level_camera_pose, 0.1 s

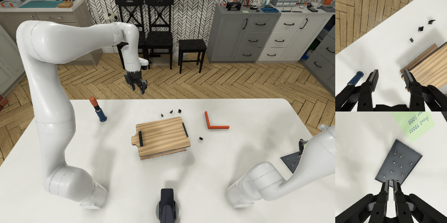R 689 728 315, 0 100 0, 72 0 -70, 9. L -168 582 638, 0 100 1, 86 0 -51, 57. Camera 1581, 0 77 63, 100 0 0
R672682329500600500572500430009 L458646409500600501586500449057

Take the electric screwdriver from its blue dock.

R673685328500600499587500451010 L446640409500600499586499449059
